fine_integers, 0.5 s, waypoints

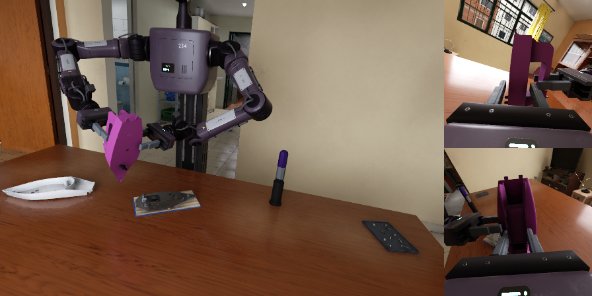R 527 -31 240, 28 86 -43, 94 -33 -3, 36. L 498 42 223, 94 -34 -1, -32 -88 35, 50. Base. Camera 1187 507 493, -92 -23 -32, -27 96 8
52671,-3077,23973,-18233,-12759,-11262,3565,49784,4217,22267,19394,74,18130,5041,0,0,0

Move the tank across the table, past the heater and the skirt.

52609,-3296,24003,-18317,-12707,-11198,2574,44328,6407,22317,19549,-35,17946,5041,-3,7,2
